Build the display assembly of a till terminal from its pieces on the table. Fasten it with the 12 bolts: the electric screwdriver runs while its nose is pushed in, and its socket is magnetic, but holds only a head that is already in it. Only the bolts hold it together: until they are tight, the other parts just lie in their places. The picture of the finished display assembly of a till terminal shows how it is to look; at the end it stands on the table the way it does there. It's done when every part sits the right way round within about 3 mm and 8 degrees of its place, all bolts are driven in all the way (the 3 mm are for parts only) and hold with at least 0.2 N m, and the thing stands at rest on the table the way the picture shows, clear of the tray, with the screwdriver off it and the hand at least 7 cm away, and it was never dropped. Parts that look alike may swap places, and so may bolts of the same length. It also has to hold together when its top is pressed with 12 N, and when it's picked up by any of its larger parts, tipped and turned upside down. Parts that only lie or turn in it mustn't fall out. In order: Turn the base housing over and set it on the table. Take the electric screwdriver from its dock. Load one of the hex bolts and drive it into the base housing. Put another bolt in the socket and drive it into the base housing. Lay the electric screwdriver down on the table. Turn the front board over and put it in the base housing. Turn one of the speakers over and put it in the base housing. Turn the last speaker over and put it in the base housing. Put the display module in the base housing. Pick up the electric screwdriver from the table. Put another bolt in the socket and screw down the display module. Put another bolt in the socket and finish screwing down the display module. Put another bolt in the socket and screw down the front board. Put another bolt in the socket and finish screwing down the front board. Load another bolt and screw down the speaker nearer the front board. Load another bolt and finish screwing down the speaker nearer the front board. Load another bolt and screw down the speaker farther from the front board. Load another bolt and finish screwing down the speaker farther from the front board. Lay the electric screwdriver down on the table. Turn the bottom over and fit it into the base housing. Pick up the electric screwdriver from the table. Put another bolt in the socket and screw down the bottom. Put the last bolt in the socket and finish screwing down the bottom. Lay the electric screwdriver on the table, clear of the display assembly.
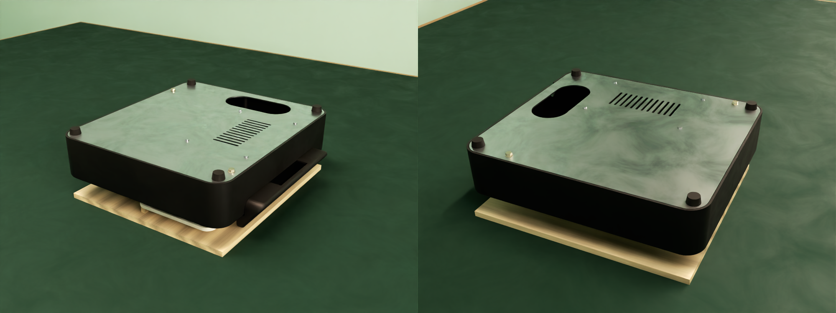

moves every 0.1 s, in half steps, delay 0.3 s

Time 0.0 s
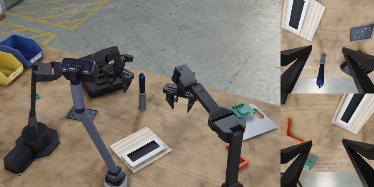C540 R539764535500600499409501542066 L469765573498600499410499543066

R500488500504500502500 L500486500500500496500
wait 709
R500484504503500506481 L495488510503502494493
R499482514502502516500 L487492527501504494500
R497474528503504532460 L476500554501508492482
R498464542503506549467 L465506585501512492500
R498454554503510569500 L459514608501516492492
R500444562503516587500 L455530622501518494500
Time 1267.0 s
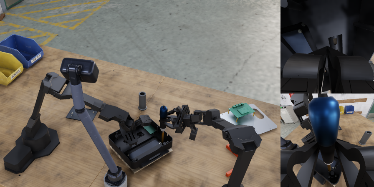C540 R518772534411529535536499593029 L482815538509597522458484589000

hold
hold
hold
hold
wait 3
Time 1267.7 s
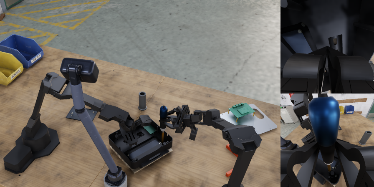C540 R518773534411529535537499593029 L482815538508597522458484589000

hold
hold
hold
hold
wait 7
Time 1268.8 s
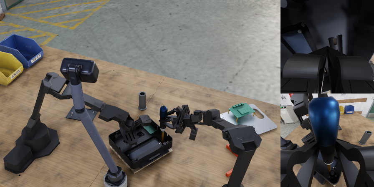C540 R518773534411529535537500593029 L482815538508597522458484589000

R498488502 L502490502
R498494502 L502484502
R498500500 L502480504
R496502500
R496500500
R496498502
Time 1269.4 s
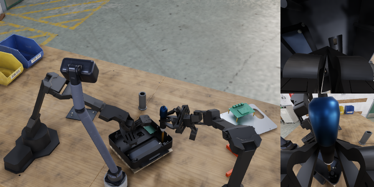C540 R518773534411529535536499593029 L482815538508597522458484589000

R496496502
R496496502
R496496502
hold
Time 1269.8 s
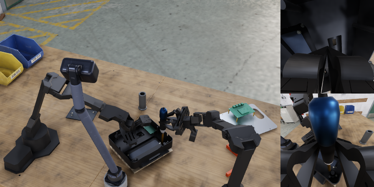C540 R518775534411529535536499593029 L481815538508597522458483589000

R496492502
R494490499
hold
R494488501
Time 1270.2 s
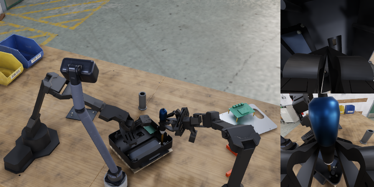C540 R518776534411529535536499593029 L481815538508597522458483589000

R497486506
R501484512
R504482517
hold
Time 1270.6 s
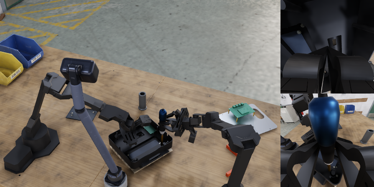C540 R518776534411529535537499593029 L481815538508597522458483589000

R503476514
R497476510
R493476507
hold
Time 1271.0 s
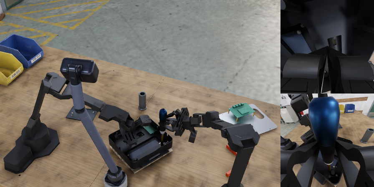C540 R518777535411529535536500593029 L481815538508597522458483589000

hold
R495476506
hold
hold
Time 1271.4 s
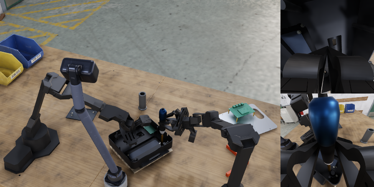C540 R518777535411529535536500593029 L481815538508597522458483589000

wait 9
R498478504
R500480502
hold
R500480500
R498480498
hold
R498478498
R500478502
R501482508
R503484510
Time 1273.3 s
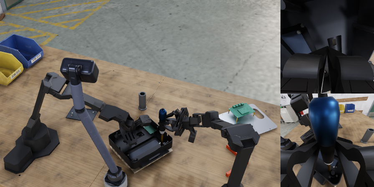C540 R518777535411529535537500593029 L481815538507597522458483589000

hold
R501480508
R496476504
R494474499
hold
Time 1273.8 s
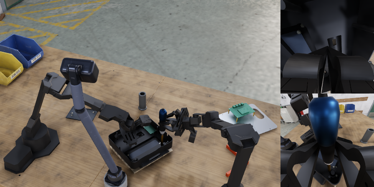C540 R518777535411529535536500593029 L481815538507597522458483589000

R496476502
R501480508
R505482515
hold
hold
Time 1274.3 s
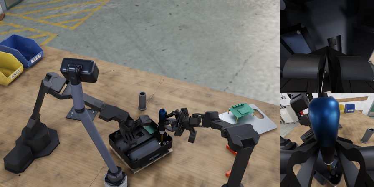C540 R517777535411529535537501593029 L481815538507597522458483589000

R501480508
hold
R501478506
hold
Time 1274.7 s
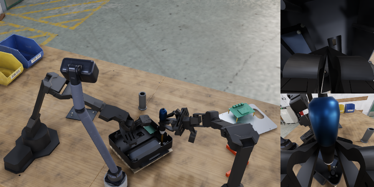C540 R518777535411529535537502593029 L481815538507597522458483589000

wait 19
R500480502 L508478501
R498484496
R499486494
R501488494 L510478499
R501492494
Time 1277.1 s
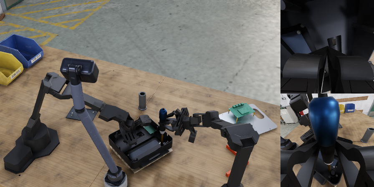C540 R518777535411529535537502593029 L481815538507597522458483589000

R502496496
R502498496
R502500496
hold
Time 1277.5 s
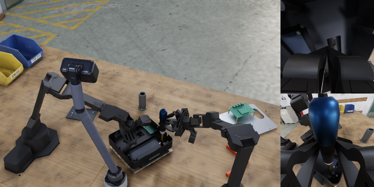C540 R518777535411528535537501593029 L481815538507597522458482589000

R502502496
R500502496
hold
R500504496
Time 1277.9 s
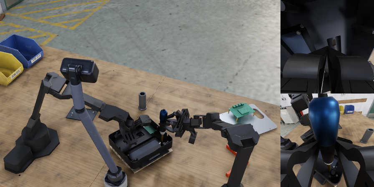C540 R518777534411527536537500593029 L481815538507597522458482589000

hold
R502504498
R502504500
hold
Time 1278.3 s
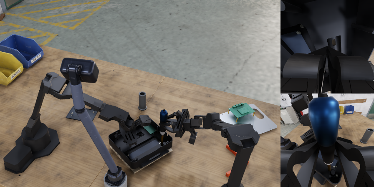C540 R518778534411527536537500593029 L481815538507597522458483589000

R502506502
hold
R500506502
R502506498
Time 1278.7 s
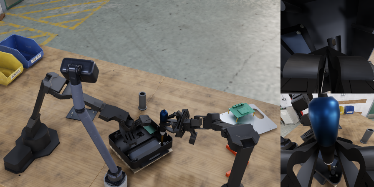C540 R519778534411527536537500593029 L481815538507597522458483589000

R502508496
R500508498
R500510500500498496500
R498510502
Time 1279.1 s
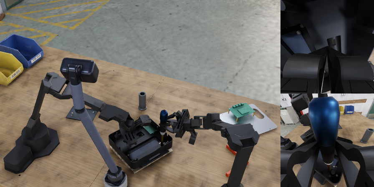C540 R519778534411527536537500593029 L481815538507597522458483589000

R498512502498498496500
R498510502
R498510502
R498510502499500494500
